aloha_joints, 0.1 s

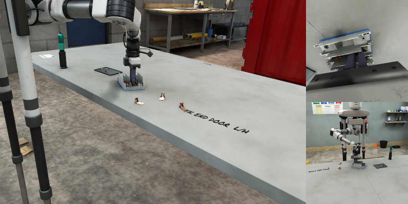R joints 71 96 -111 120 -95 69 74, 638 -101 799, 1 0 -100, -43 -90 -1, 9. Torso joints 647. Base. Camera -194 -1081 1210, 65 65 -38, 72 -70 4
[1.240, 1.676, -1.929, 2.088, -1.660, 1.200, 1.287, 0.08, 0.647, 0.000, 0.000, 0.000]

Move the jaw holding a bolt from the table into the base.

[1.248, 1.671, -1.936, 2.086, -1.663, 1.195, 1.278, 0.00, 0.646, 0.000, 0.000, 0.000]
